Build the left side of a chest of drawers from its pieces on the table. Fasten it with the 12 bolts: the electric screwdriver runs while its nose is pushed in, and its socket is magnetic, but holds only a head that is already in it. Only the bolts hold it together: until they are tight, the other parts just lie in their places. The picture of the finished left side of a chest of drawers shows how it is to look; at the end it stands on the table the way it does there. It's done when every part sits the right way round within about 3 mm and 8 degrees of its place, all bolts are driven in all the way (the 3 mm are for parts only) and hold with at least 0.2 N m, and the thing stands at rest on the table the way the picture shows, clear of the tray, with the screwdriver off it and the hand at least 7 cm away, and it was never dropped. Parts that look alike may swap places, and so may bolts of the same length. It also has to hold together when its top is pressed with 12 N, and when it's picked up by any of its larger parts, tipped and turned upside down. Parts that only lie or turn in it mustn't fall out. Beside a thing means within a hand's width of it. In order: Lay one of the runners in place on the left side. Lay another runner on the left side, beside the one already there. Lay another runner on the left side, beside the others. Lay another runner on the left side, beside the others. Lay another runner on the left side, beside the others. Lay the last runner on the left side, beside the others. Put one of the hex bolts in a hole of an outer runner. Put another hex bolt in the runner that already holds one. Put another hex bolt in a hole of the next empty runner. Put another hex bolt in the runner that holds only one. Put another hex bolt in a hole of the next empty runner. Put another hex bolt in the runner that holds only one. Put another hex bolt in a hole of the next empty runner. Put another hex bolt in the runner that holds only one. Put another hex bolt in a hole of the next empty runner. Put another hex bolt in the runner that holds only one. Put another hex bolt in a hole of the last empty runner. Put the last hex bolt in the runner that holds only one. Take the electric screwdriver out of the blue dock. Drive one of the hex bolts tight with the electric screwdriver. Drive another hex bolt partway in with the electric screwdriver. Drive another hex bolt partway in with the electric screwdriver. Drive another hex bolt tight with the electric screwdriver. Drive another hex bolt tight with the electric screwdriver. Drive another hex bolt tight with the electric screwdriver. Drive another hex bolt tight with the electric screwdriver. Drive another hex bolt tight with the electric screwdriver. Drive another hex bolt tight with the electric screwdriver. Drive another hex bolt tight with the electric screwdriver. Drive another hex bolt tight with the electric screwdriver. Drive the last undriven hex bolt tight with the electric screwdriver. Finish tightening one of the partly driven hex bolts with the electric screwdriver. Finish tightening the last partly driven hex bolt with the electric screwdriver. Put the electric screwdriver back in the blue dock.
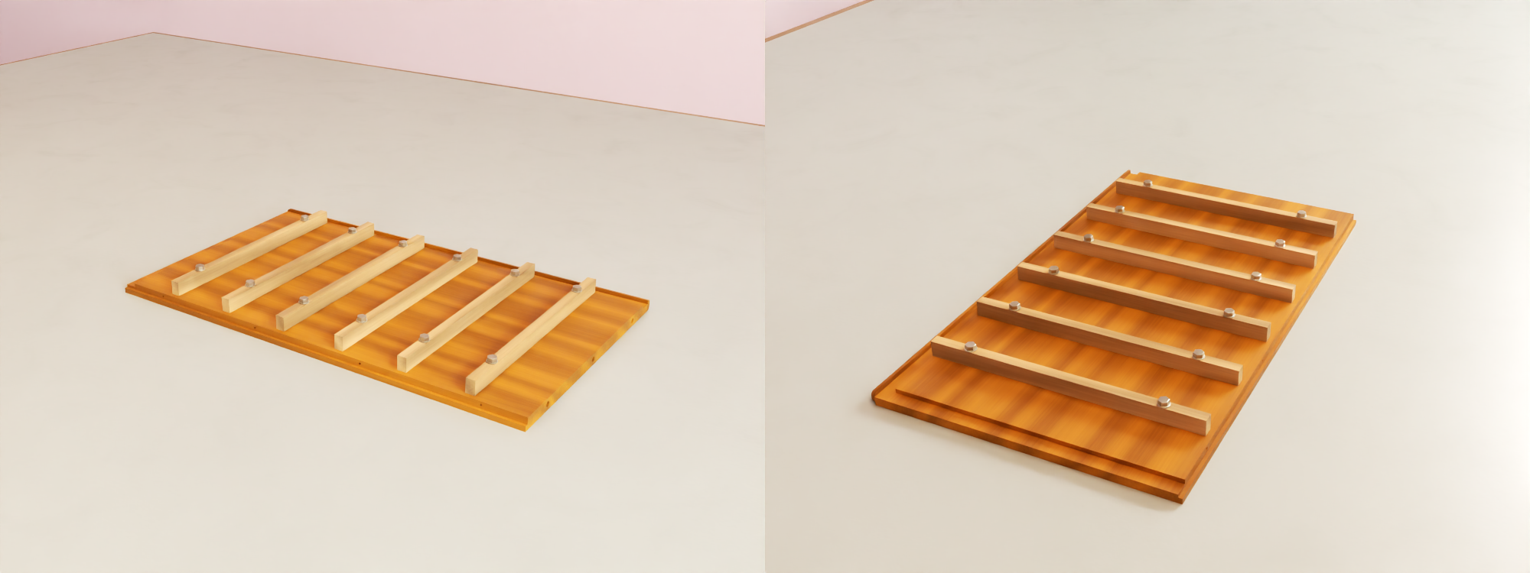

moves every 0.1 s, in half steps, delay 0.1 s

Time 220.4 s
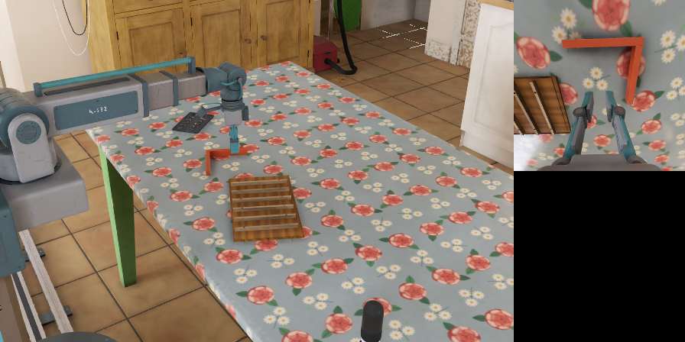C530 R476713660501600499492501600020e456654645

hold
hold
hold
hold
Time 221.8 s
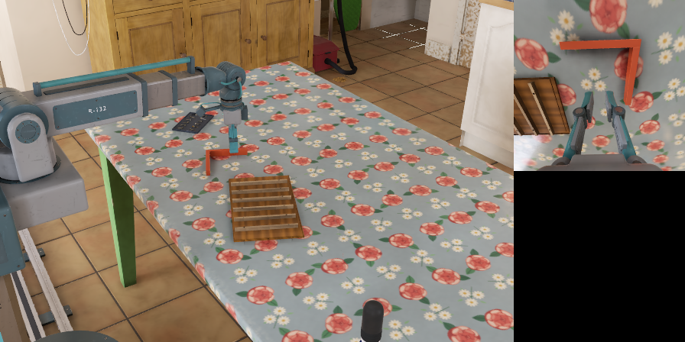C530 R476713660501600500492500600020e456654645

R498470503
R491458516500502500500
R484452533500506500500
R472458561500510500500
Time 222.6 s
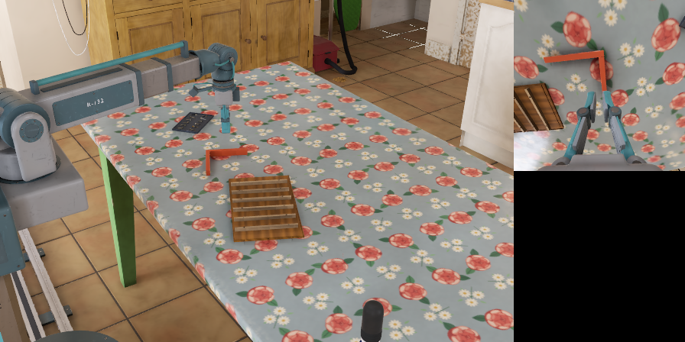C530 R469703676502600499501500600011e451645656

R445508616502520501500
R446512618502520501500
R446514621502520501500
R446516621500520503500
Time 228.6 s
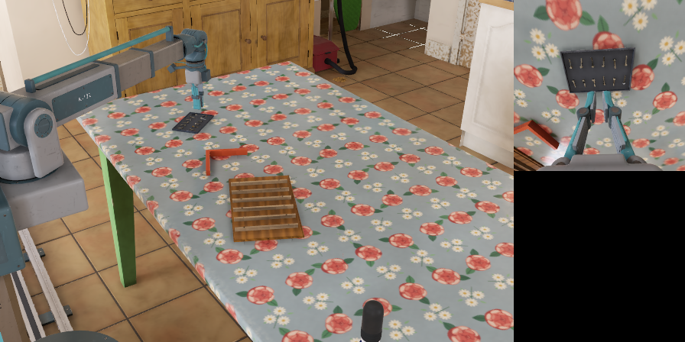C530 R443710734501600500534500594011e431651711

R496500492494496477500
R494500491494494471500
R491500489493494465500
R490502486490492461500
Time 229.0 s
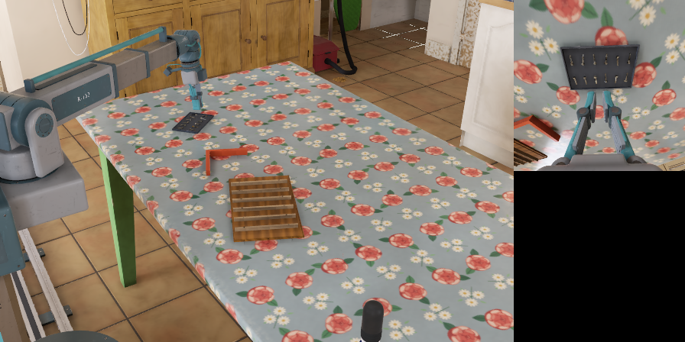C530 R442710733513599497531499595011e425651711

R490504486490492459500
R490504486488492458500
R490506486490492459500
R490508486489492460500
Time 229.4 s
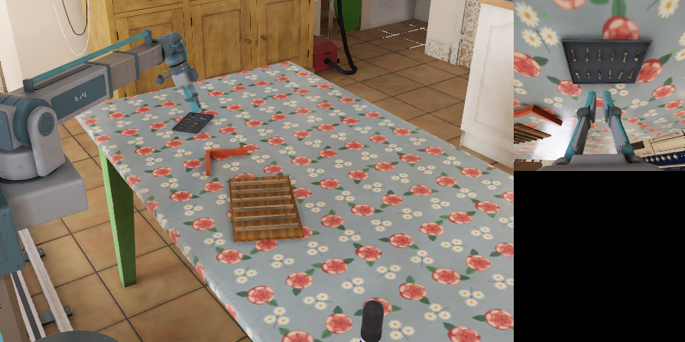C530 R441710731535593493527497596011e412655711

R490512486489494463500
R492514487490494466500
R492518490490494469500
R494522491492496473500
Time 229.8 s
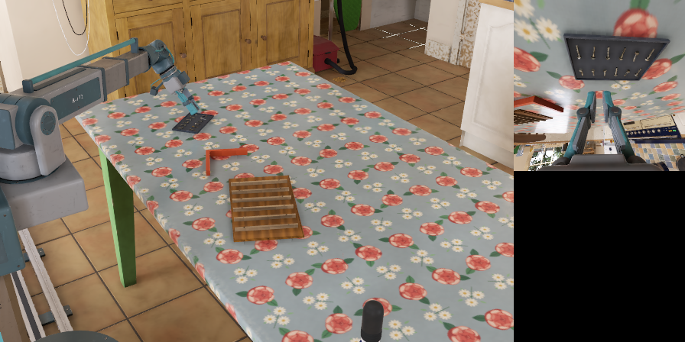C530 R439712728554583489522498597011e401661710

R494526491493496475500
R496532492493498478500
R496536495494498484500
R497538498497498490500
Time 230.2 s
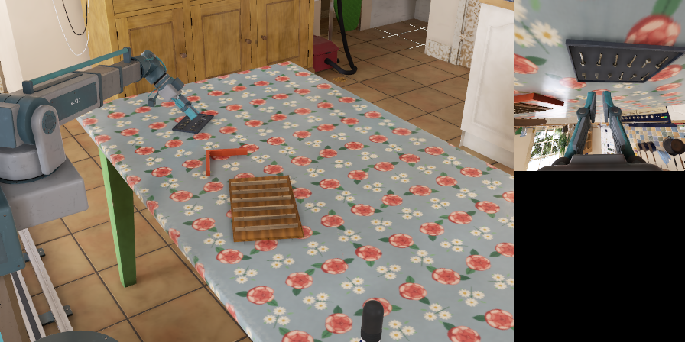C530 R438716727567574487520499598011e394669710

R497534498
R498530499
R500524500
R500516500
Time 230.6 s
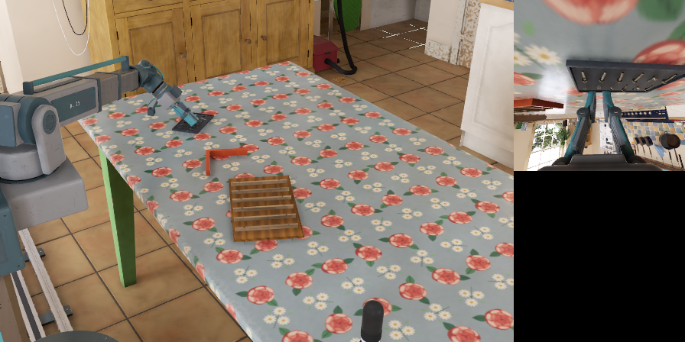C530 R438722727570570487519500598011e392676710

hold
hold
hold
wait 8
R500500500500500500495
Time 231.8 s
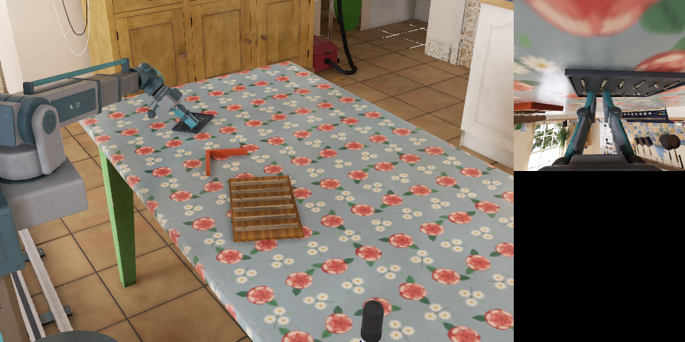C530 R438723727570570487519500598011e392677710

hold
hold
hold
hold
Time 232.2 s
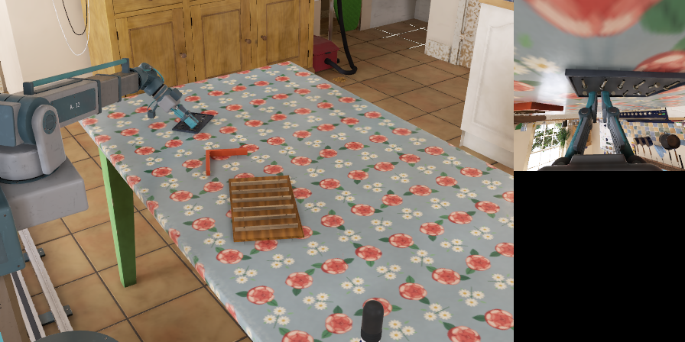C530 R438724727570570487519500598006e392677710

R500500500500500500497
hold
hold
hold
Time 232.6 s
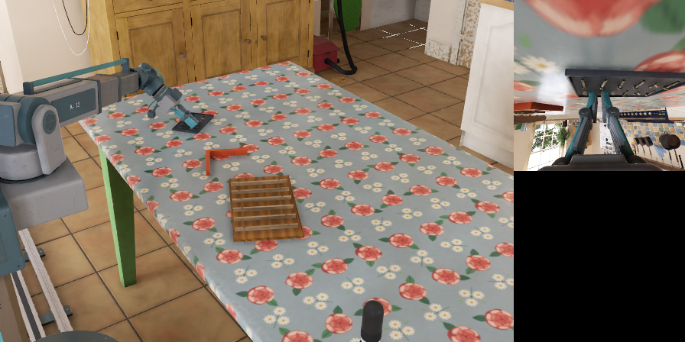C530 R438724727570570487519500598006e392677710

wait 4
R500492500
R501478498
R505462489496498502500
R513448475492496504500
R525444451484490508500
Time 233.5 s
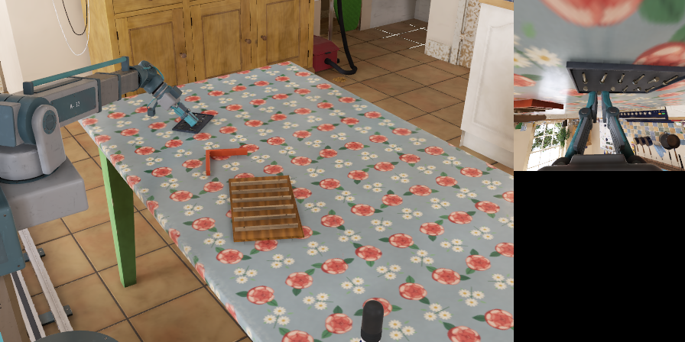C530 R438721726570571487519500598006e393675709

R537452426476484513500
R547462406470480518500
R556470393466478520500
R557478388465476522500
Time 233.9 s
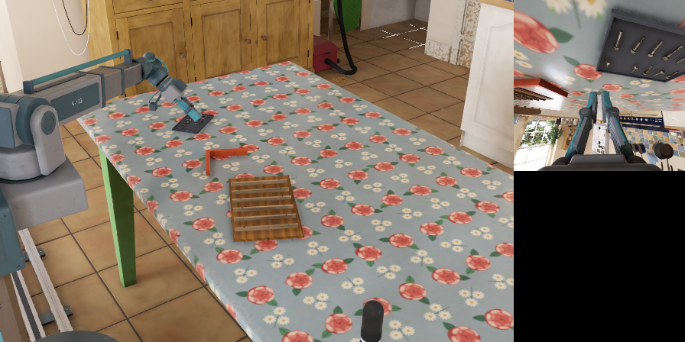C530 R443712716566573483511513599006e399666701

R559486385464474523500
R559494385466474525500
R559498385466474525500
R559498385467472526500
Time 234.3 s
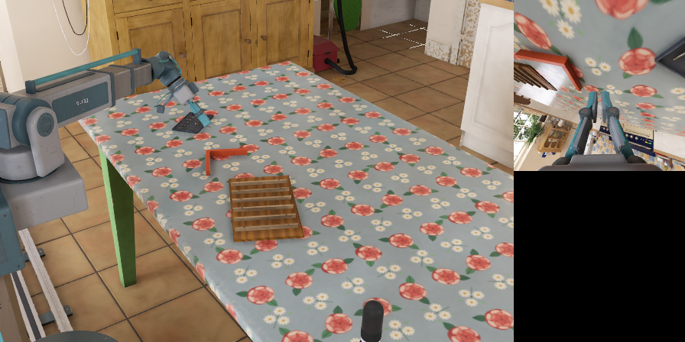C530 R453710697559578477494533594006e410661687

R559496385467472526500
R559496385469472527500
R559496385469472527500
R557498384470472528500
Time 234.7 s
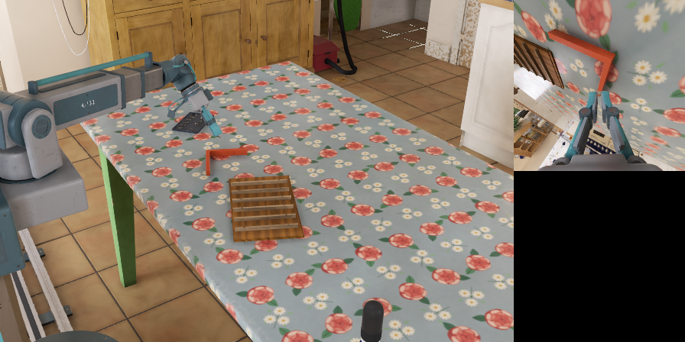C530 R463709677551581471473547584006e421659672

R557498384470472528500
R557498384472472529500
R557496384472470529500
R557496384472470529500
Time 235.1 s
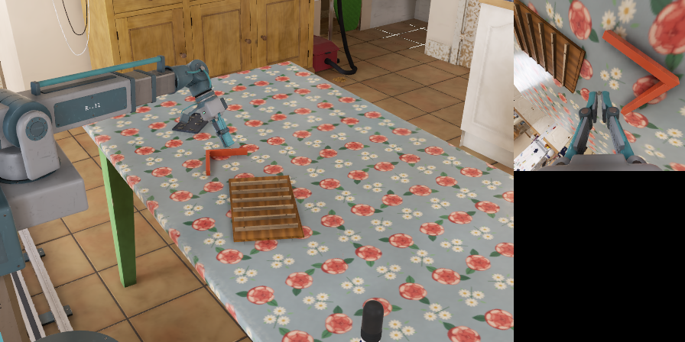C530 R473709658542583465452554570006e433658659

R557496384474470530500
R557496384474472533500
R559496385474472533500
R559496385475470532500
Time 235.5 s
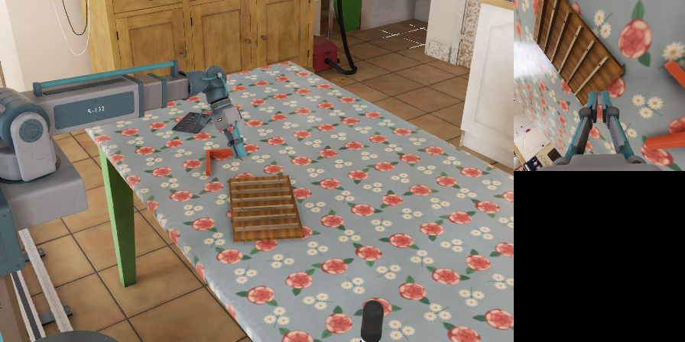C530 R482708638534584458432553551006e445657646

R559496385477470533500
R558496382479470534500
R560496383479472534500
R560498383480472535500
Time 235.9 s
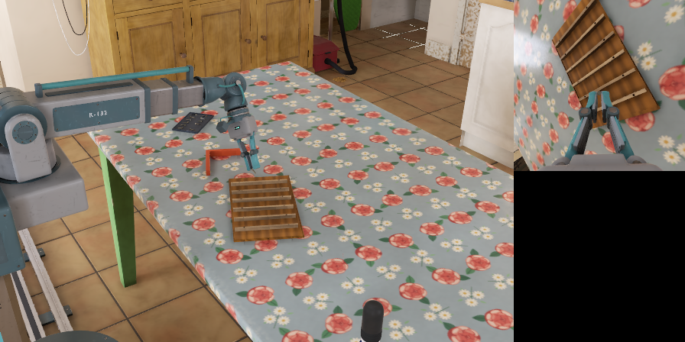C530 R492708619525584452416543532006e457657633

R557500384480472535500
R555504384482472536500
R552508388482472536500
R551510396484474533500
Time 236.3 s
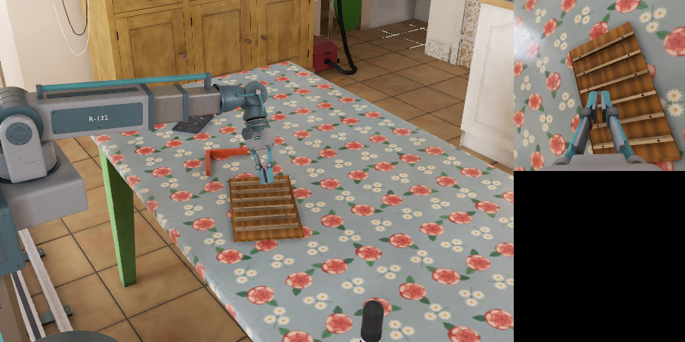C530 R502708599516583446405527513006e470658620

R548514407486476530500
R543518418489480526500
R538526429488484524500
R529534445492488519500
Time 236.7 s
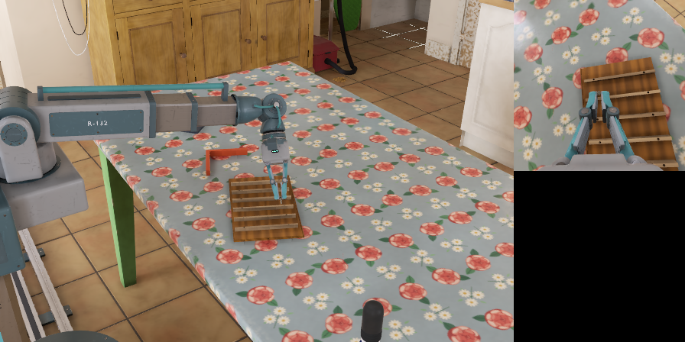C530 R510710583509581442400510498006e482661609

R518540464494492513500
R509538480498494506500
R504534491
R502524497
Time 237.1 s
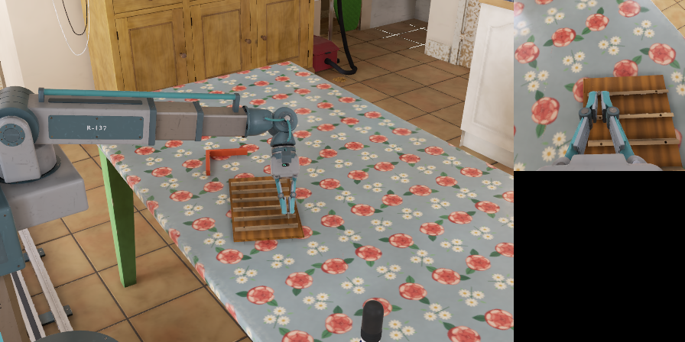C530 R514716575505579439400501492006e487667604

R500514500500500500500
hold
hold
hold
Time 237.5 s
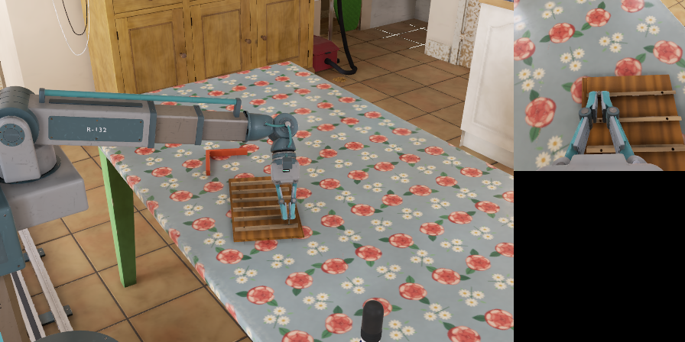C530 R514719575505579439400500492006e487669604

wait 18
R500502500
R500506500
R500508500
hold
hold
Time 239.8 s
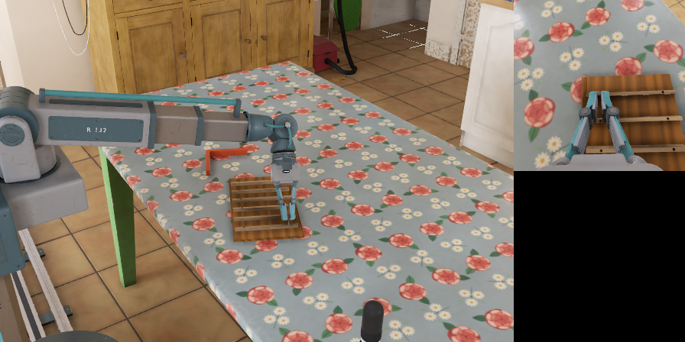C530 R514720575505579439400500492006e487670604

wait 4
R500502500
R499506502
R499508502
R497510500
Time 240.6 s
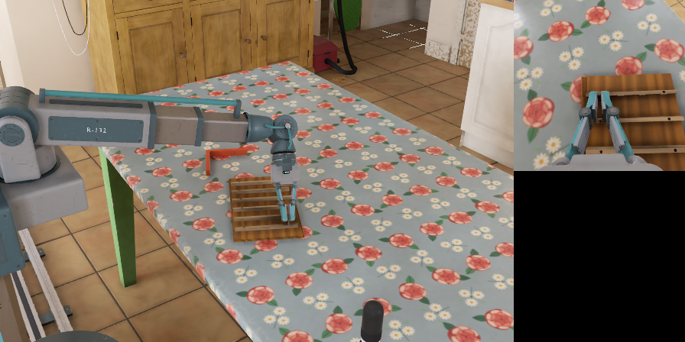C530 R514720575505579439400500492006e487670604

R497508500
hold
hold
hold
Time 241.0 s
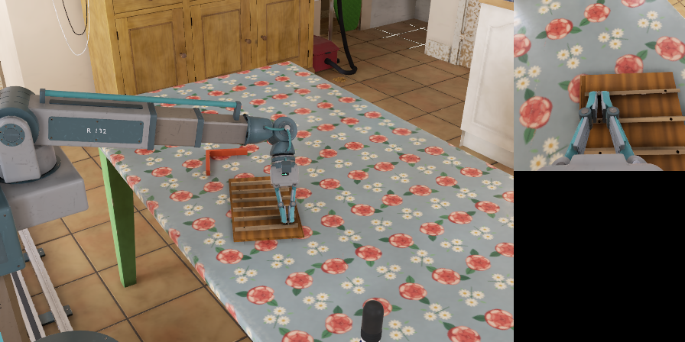C530 R513722575505579439400500492006e487672604

hold
hold
R500500500500500500505
hold
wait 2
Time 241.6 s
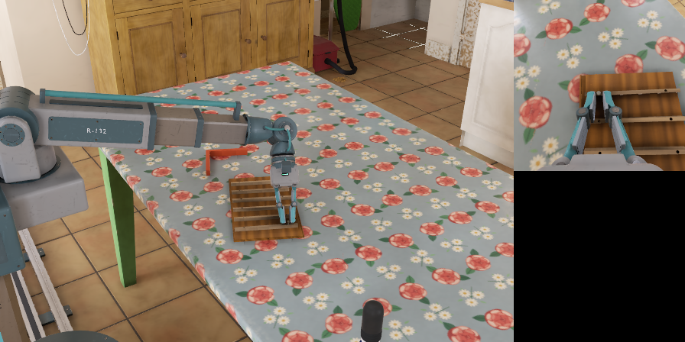C530 R513722575505579439400500492011e487672604

hold
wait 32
R500492500
R500478500
R494460508500498503500
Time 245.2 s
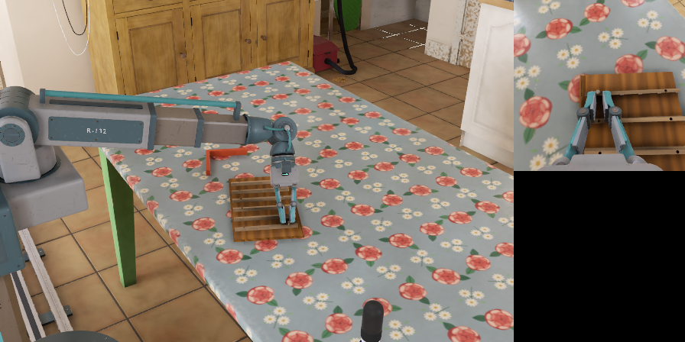C530 R513722575505579439400500492011e487671604

R487448522504498505500
R475448546509494511500
R461456573515492518500
R450468595518490523500
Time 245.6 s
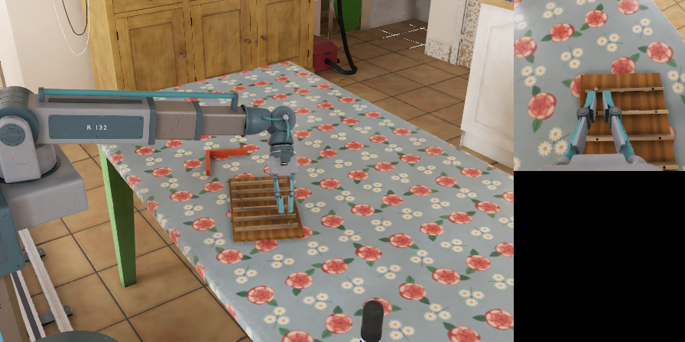C530 R511714578504580441400498490011e486665606

R442480611520488527500
R437488617522486528500
R435490620522484528500
R433494619525484527500
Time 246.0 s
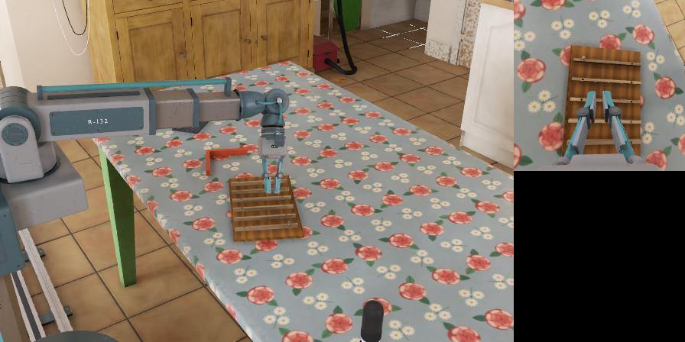C530 R503710595496586450402486483011e482658616

R432496621525486527500
R430498620526486526500
R432498621526484526500
R435498620527484524500
